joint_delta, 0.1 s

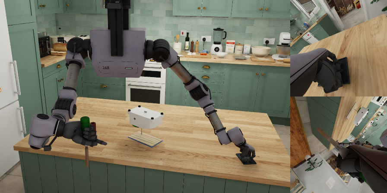R joints 37 3 58 -104 104 -9, 573 -20 373, 43 89 -14, -87 37 -32, 0, tips 33 78 94, 26 110 122, 5 36 68, -11 31 65, -25 27 67. L joints -23 42 51 14 -50 118, 74 754 2, 0 0 -100, 51 -86 0, 0, tips 14 -36 108, 22 -57 109, 5 -44 67, -12 -41 58, -27 -38 54. Torso joints 581. Base. Camera 1513 197 901, -94 -3 -33, -4 100 1

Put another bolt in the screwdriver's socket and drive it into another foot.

R501500500498501503500t500500499i500500499m501507491r500509486l498510477 L501500500500500500500t500500500i500500500m500500500r500500500l500500500
